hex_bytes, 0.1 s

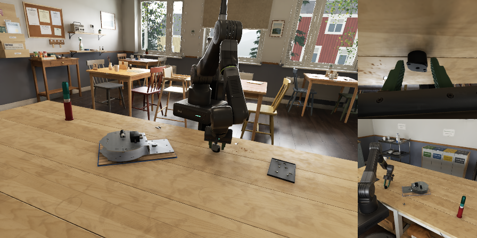R 195 437 877, 12 82 56, -98 1 20, 44. Base. Camera 1227, 2 34 94, 100 -5 0

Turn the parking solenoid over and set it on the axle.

8118098328008008009AC800800800
